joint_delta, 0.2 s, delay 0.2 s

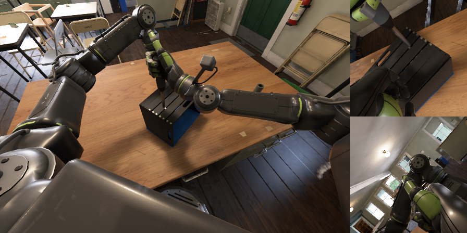R joints 86 11 -95 108 143 28 26, 374 246 410, -34 94 10, 93 32 16, 0, tips 64 95 80, 22 34 63, 6 32 58, -12 29 54, -28 42 70. L joints 79 41 -61 74 96 -107 -84, 513 273 236, 14 26 -96, 46 84 30, 2, tips 17 -34 106, 18 -60 108, 6 -43 74, -10 -40 66, -22 -39 59. Torso joints 411. Base. Camera 93 28 610, 56 20 -81, 35 -94 0

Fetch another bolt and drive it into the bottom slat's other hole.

R507508503500503490503500t500500500i500502499m500504498r500503496l500500498 L500500500500500500500499t500500500i500500500m500500500r500500500l500500500 B500500500
